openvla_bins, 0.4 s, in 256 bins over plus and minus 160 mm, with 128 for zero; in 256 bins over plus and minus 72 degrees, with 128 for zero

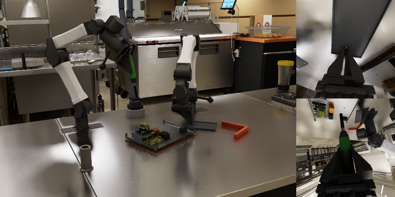R -74 -121 1414, 74 67 1, 27 -31 91, 30. L 211 114 1579, 2 96 29, -31 28 -91, 7. Camera 1307, -2 -96 -26

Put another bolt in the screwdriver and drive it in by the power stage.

128 128 128 128 128 128 69 127 129 125 127 128 128 0
